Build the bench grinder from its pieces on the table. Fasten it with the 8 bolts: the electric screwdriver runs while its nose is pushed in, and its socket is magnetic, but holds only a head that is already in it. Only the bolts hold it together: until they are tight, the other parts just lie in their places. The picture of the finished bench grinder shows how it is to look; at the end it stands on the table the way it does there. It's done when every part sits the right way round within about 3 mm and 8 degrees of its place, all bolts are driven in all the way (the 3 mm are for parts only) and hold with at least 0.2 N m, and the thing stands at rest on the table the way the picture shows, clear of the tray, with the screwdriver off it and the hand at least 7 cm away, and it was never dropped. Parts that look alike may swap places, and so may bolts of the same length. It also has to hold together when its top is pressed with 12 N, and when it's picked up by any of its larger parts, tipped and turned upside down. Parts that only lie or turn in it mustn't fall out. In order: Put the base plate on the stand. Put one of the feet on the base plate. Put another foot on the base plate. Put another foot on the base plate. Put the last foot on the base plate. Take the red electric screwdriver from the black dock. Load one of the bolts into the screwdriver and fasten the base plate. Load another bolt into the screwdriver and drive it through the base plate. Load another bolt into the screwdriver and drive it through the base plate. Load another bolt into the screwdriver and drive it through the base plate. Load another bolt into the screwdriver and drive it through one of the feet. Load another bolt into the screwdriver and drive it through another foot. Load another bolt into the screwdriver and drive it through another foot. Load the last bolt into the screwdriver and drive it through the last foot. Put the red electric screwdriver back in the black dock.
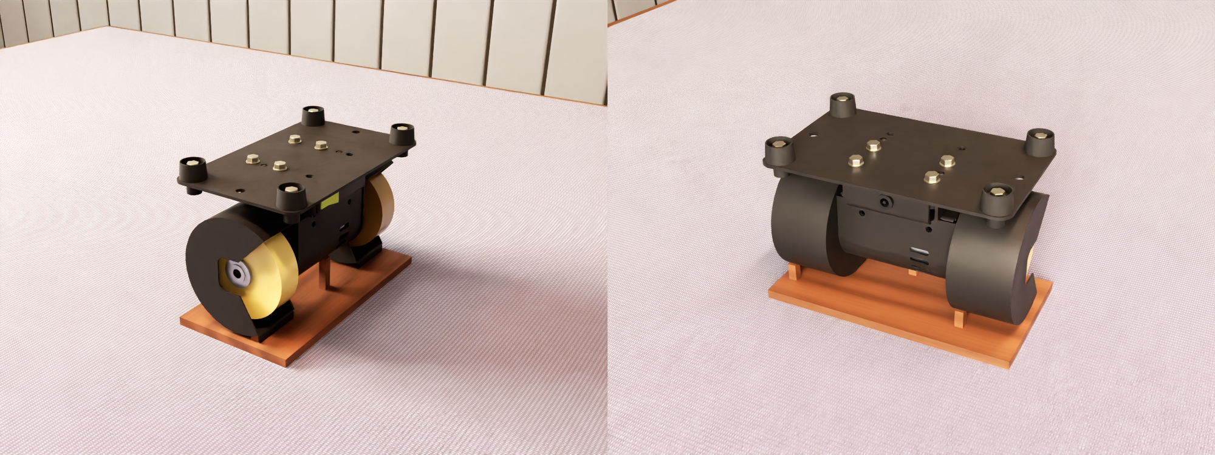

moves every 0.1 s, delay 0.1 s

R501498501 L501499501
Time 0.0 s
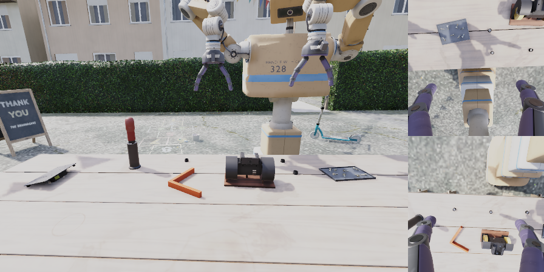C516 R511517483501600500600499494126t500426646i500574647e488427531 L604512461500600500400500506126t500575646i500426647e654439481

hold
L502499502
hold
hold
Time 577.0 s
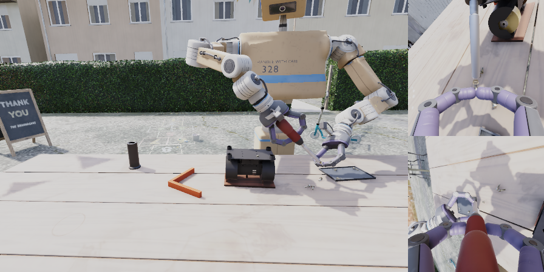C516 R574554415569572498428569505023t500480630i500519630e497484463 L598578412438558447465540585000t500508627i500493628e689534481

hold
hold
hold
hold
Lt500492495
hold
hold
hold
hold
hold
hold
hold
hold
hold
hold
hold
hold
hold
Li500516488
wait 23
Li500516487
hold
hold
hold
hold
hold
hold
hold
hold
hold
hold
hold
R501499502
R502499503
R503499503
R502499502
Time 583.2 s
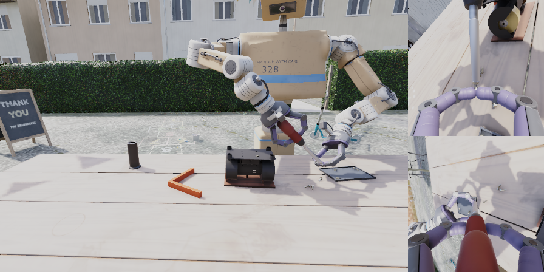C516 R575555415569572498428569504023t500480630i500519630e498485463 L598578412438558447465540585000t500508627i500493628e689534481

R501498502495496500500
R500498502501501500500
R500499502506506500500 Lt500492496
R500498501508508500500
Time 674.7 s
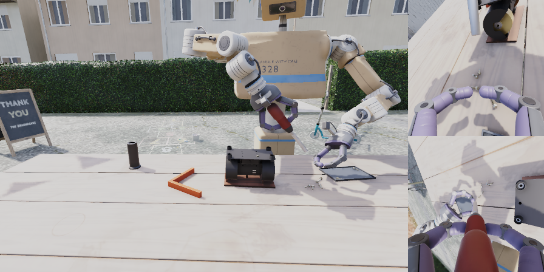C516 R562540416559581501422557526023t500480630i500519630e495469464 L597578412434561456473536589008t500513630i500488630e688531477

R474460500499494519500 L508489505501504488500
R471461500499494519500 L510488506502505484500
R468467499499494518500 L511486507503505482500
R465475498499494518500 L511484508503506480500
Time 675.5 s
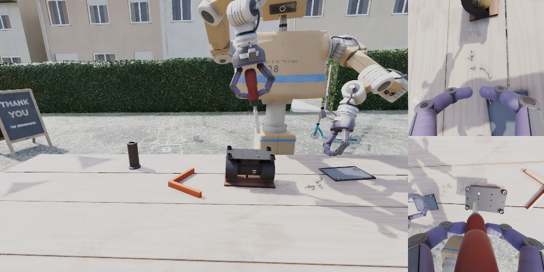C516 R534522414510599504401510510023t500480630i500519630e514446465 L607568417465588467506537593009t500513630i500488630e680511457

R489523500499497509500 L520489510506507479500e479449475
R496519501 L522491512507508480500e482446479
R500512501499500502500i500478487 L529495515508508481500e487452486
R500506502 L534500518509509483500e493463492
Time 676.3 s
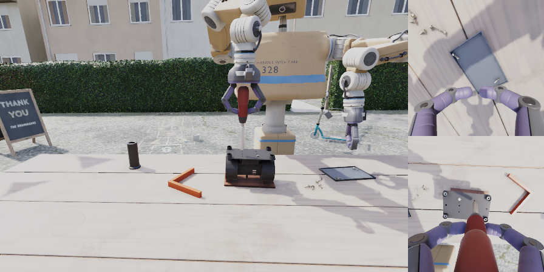C516 R530533413499600503400499507023t500480630i500519630e515451463 L632571428504599490545507589009t500513630i500487630e677482449

L523532510507511503500
L516527508505508503500
L509517506503504502500e505508503
L503509504501502501500
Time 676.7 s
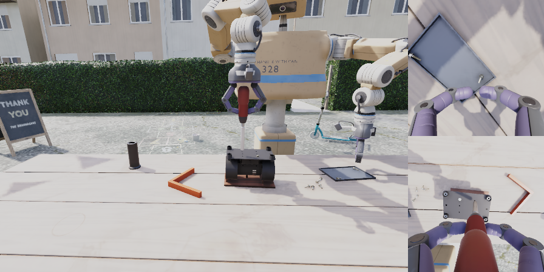C516 R530533413499600503400499507023t500480630i500519630e514450463 L641585432501600500558500582009t500513630i500487630e683488451

hold
hold
hold
hold
hold
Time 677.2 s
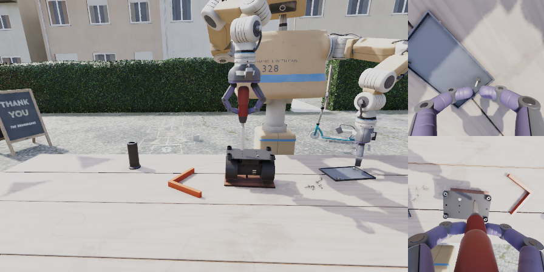C516 R530533413499600503400499507023t500480630i500519630e514450463 L641586433500600500559500581009t500513630i500487630e684489451

Rt500514492
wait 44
R500499503
R500501503
R501502502
R501502501
R501501501
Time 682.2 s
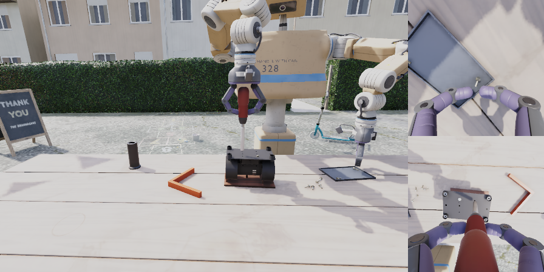C516 R530534413499600503400499507023t500480630i500519630e514451463 L641586433500600500559500581009t500513630i500487630e684489451

R500500502
R500500503
R500500503
R500499502
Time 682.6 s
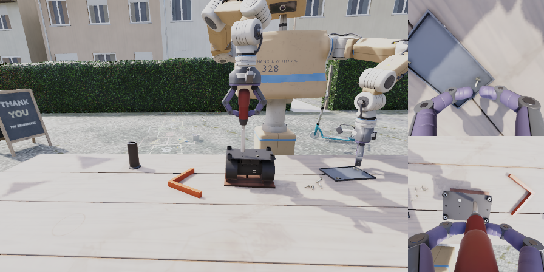C516 R530535413499600503400499507023t500480630i500519630e514451463 L641586433500600500559500581009t500513630i500487630e684489451

hold
hold
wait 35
R500501502
R500504502
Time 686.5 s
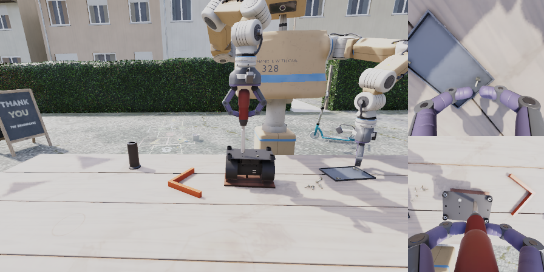C516 R530536413499600503400499507023t500480630i500519630e514452462 L641586433500600500559500581009t500513630i500487630e684489451

R500504502
R499502503
R499500503
R500500502
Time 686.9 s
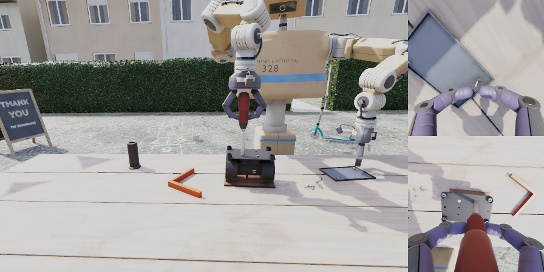C516 R530538413499600503400499507023t500480630i500519630e514453462 L641586433500600500559500581009t500513630i500487630e684489451

hold
hold
hold
hold
hold
hold
hold
hold
hold
hold
hold
hold
hold
hold
hold
hold
hold
hold
hold
hold
hold
hold
hold
hold
hold
hold
hold
hold
hold
hold
hold
hold
hold
hold
hold
hold
hold
hold
Ri500479488
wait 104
Rt500514491
hold
hold
hold
hold
hold
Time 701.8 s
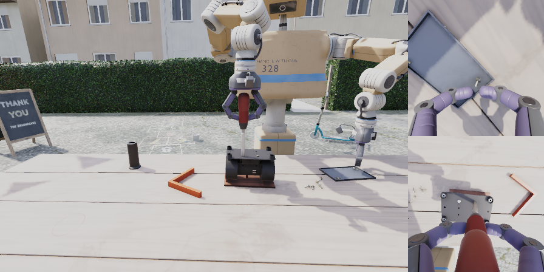C516 R530538413499600503400499507023t500480630i500519630e514453462 L641586433500600500559500581009t500513630i500487630e684489451

hold
hold
hold
hold
hold
hold
hold
hold
hold
hold
hold
hold
hold
hold
hold
hold
hold
hold
hold
hold
hold
hold
hold
hold
hold
hold
Rt500514492
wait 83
R500497502 L500500501t500501500i500499500
R500492503 L500503502
R499486504 L500506502500499500500t500503500i500498500
R497480503500500498500 L501507503
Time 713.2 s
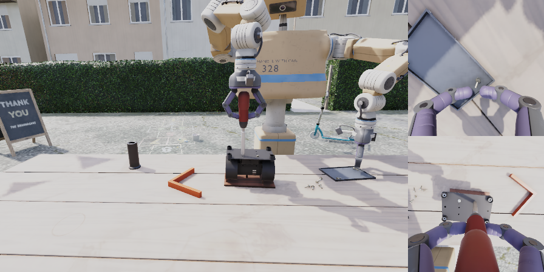C516 R530536413499600503400499507023t500480630i500519630e514451463 L641588433500600500558500581011t500514630i500487630e683490451

R495477503500500495500 L501507503
R491478504500500491500 L500506502i500499500
R486482505499500488500 L500504501
R481490506499500485500 L500502501
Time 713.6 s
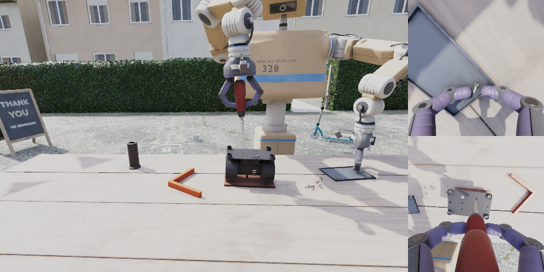C516 R527527414511599502401511507023t500480630i500519630e505447466 L642591433500600500558500582014t500516630i500485630e683492451

R478497507499500483500 L499501501
R478501507499500483500 L497500501t500500501
R478504507500500483500 L495500501
R479507508500500483500 L494500500
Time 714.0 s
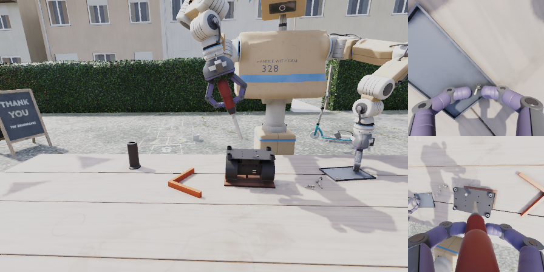C516 R518528416536593501407536506023t500480630i500519630e488452472 L640592433500600500558500582014t500516630i500485630e682493451

R481509508499500483500 L495499499
R483510508499500483500 L496499498
R485511508499500483500 L496500498
R489510506499501486500 L496499497
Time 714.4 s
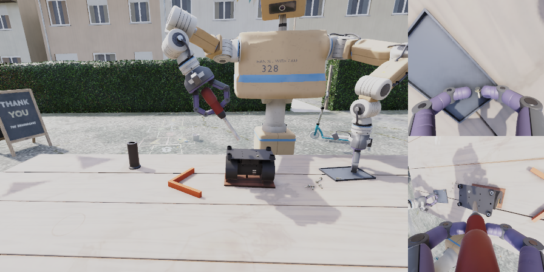C516 R510533419559581500419559506023t500480630i500519630e477461477 L638592432500600500558500582014t500516630i500485630e679493451

R493508505499501489500 L497497497
R497505503499500492500 L500492499
R500503503500500496500 L502487501499498501500t500499500i500501500
R501500502500500499500 L504489502500492501500
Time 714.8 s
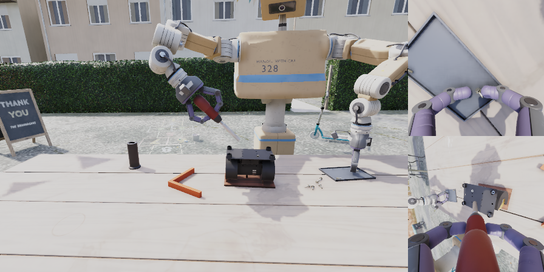C516 R508536420569573498427569505023t500480630i500519630e475466478 L637589431500600500557500582014t500516630i500485630e680491450

R501498502 L506492502500487500500
L507493501500486500500t500497498i500504498
L507493501500486500500t500495497i500508496
L508494502500485500500t500492496i500512494
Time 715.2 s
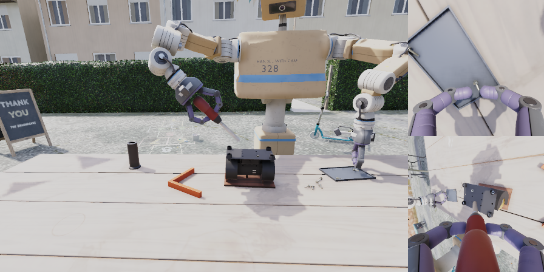C516 R508536420569573498428569505023t500480630i500519630e475467478 L640586431500600500539500592007t500513629i500489629e683491451

L506495502500487500500i500510495
L504497501t500503503i500495504
L502498501500498500500
Li500493504
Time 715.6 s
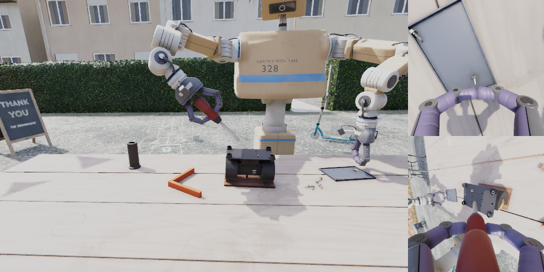C516 R508536420569573498428569505023t500480630i500519630e475467478 L641585431500600500528500596004t500511629i500491629e685491452

hold
hold
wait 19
L501503501501498500500
L501507501503495499500
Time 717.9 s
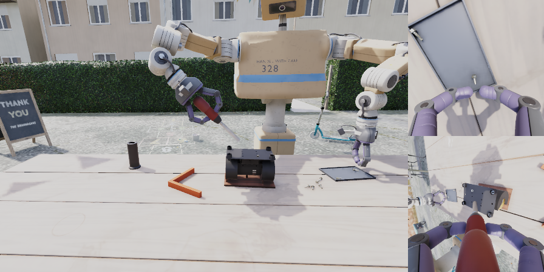C516 R508536420569573498428569505023t500480630i500519630e475467478 L641586431500600500527500596009t500513630i500488631e684491452

L501509501505493499500e487504496
L501509501505493499500
L501507500503495499500
L501506501
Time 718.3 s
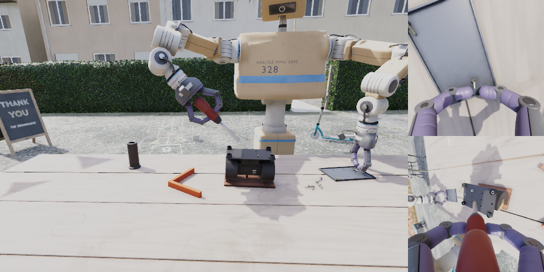C516 R508536420569573498427569505023t500480630i500519630e474467478 L641590431501600507518493598009t500513630i500488631e680493451

L501506502
L502506501
L501505501
L501507502
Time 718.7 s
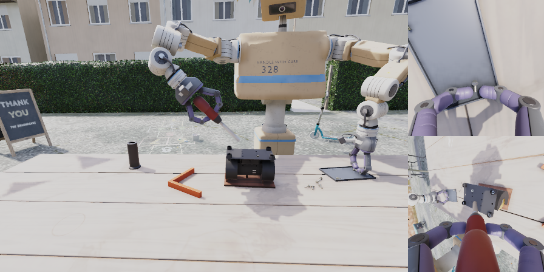C516 R508536420569573498428569505023t500480630i500519630e474467478 L641592431501600507517493598007t500513630i500489629e679495451

L501509502
L501511502t500498501i500499503
L501511502t500497500i500502501
Lt500493498i500509498
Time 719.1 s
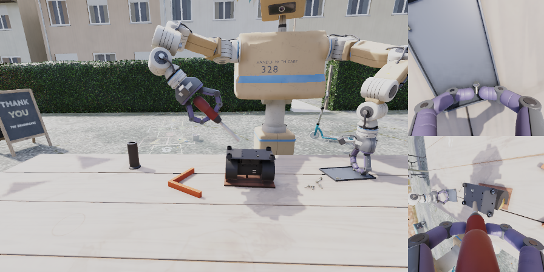C516 R508536420569573498428569505023t500480630i500519630e475467478 L641593430501600506517493598004t500511627i500491626e679495451

L501510504t500489495i500515493
hold
Li500514493
hold
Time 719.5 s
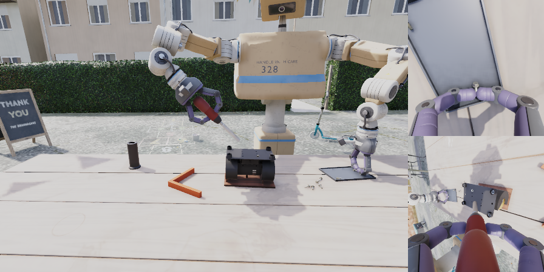C516 R508536420569573498428569505023t500480630i500519630e475467478 L641593430501600505516495599000t500508626i500492625e679496451

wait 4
L501507505
L501504505
L501501505
L501498504
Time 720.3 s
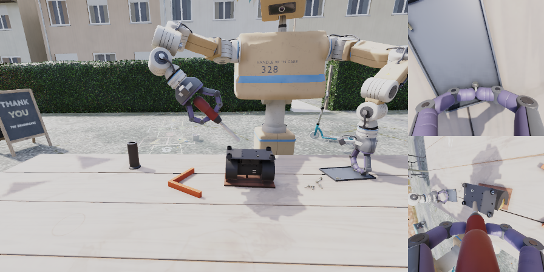C516 R508536420569573498427569505023t500480630i500519630e475467478 L641593430501600506516494598000t500508626i500492626e679495451

L501495504
L501493503t500489494i500517490
L501487501i500517489
L500480501
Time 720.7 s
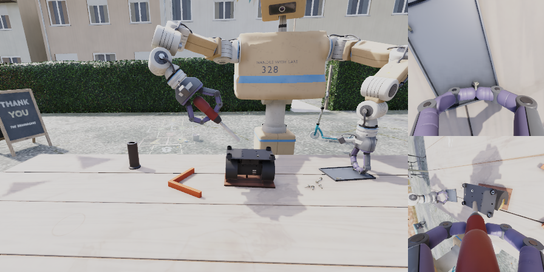C516 R508536420569573498427569505023t500480630i500519630e474467478 L641591431501600507517493598000t500507627i500492628e680494451

L500483502
L501492502i500518487
hold
L501499501
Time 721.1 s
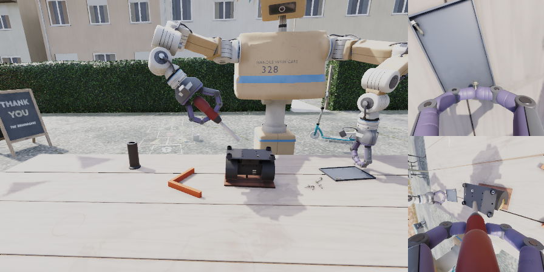C516 R508536420569573498428569505023t500480630i500519630e474467478 L641586431501600507517493598000t500507628i500492628e681491450

Ri500478487
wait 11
Lt500490494
hold
Li500518486
hold
hold
hold
hold
hold
hold
hold
hold
hold
hold
R504498502 L501497501
R508498502 L501495501499500501500
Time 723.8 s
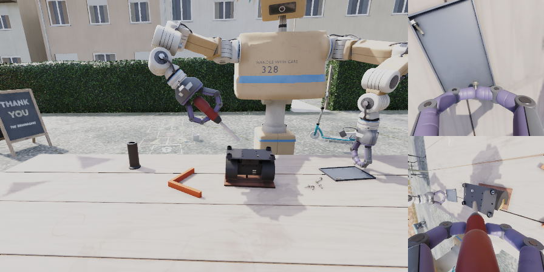C516 R509536420569573498428569505023t500480630i500519630e474467478 L641586431501600507517493598000t500507628i500492629e681491450

R513499502 L499491500498499503500
R520499501 L495486499496498506500i500519485
R528500500 L490484496493497509500
R532500499 L486486493492495512500
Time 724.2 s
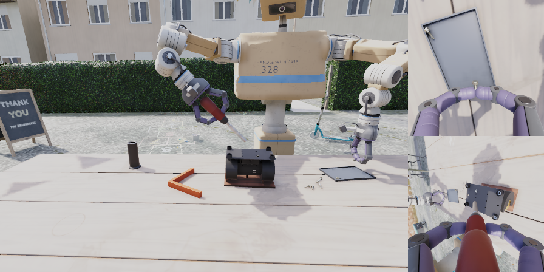C516 R517537419569573499427569505023t500480630i500519630e474468478 L638581430493600501514500599000t500507628i500492629e687490452

R536500499 L481488491491494514500e518500507
R540499499 L478491491490494515500
R542501499 L476493490489494515500
R540503499 L475496490489494515500
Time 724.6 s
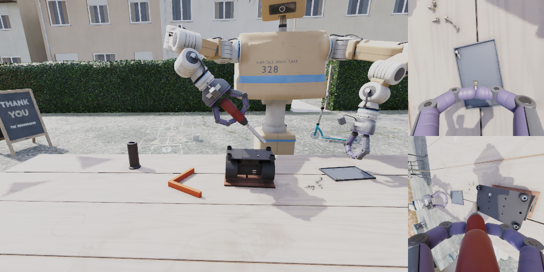C516 R533538418568573499427568505023t500480630i500519630e477471476 L628577425473595485504516599000t500507628i500493629e694491455

R540504499 L473497489489494515500
R540505499 L472498489489494516500
R540507499 L473499489489494516500
R541510499 L474500489488494515500e502522510
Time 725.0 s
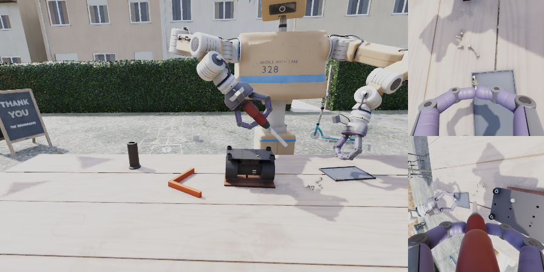C516 R551542416568573499427568505023t500480630i500519630e483475470 L616576419455583468489530595000t500507628i500493628e697500459

R538511499 L474502489488494515500t500490494
R532512500 L474504490489494516500
R526514500 L476506491490494515500
R523514501 L478506491490495513500
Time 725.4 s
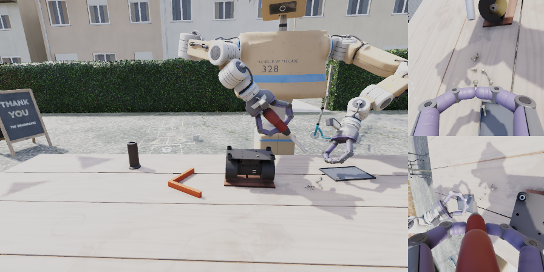C516 R566548415569573499427568505023t500480630i500519630e491480465 L604578414442566453473539588000t500507628i500493628e696511464

R519512501 L483504494492496509500
R515511501 L488502497494497506500
R510507500 L493500498496499504500
R506504501
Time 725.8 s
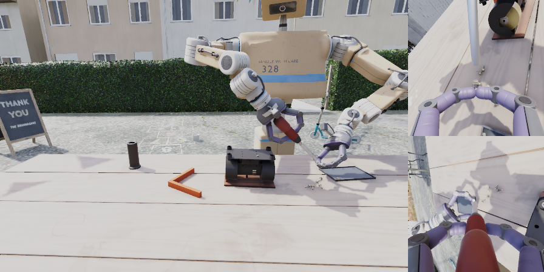C516 R573553415569573499427569505023t500480630i500519630e496483463 L598579411438556445465543583000t500507628i500493629e692517466

R503501501
hold
hold
hold
Li500519484
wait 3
